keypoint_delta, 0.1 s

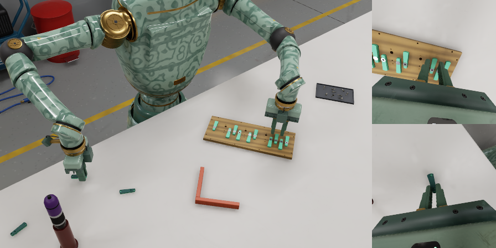R -319 911 741, 0 100 0, 0 0 100, 11. L 327 903 936, -1 100 0, 96 1 -29, 21. Base. Camera 1704, 0 68 73, 100 -1 0

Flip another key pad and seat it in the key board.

R509471503508500513511498504 L501477512493502489475496487
